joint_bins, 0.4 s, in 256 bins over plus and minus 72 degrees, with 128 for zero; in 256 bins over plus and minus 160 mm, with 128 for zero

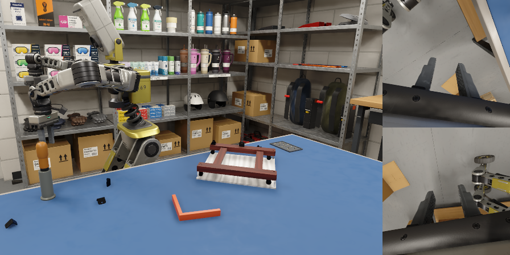R joints 98 71 -83 116 -81 102 131, 373 -309 238, 0 0 -100, -100 -8 0, 42. L joints 105 43 -115 113 95 -75 20, 398 176 125, -2 4 -100, 73 69 1, 37. Torso joints 374. Base. Camera 508 1449 507, -52 -81 -26, -84 54 1

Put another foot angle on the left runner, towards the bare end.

138 125 117 125 131 126 127 97 129 130 127 129 129 128 127 86 124 130 128 131
